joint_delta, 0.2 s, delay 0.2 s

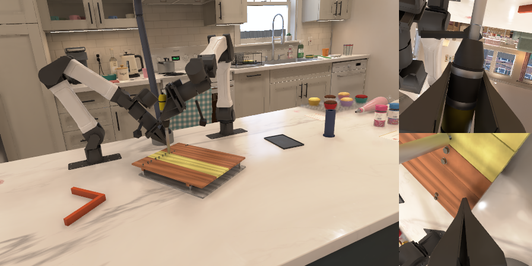R joints 79 -24 153 11 100 -79, 184 -34 53, 29 59 -76, -32 -69 -66, 0. L joints 43 1 109 27 31 -43, 247 -54 179, -33 -86 -38, 93 -36 0, 32. Camera 1169 -317 412, -88 38 -30, 41 91 -7

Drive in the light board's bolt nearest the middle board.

L497500498507494491490
